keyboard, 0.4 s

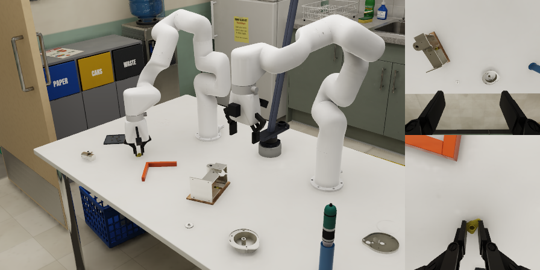R -328 920 1855, 0 100 0, -97 0 -23, 20. L 106 639 1363, 0 100 0, 69 0 -73, 89. Camera 953, -2 42 91, 100 5 0

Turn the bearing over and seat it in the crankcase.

R> x10
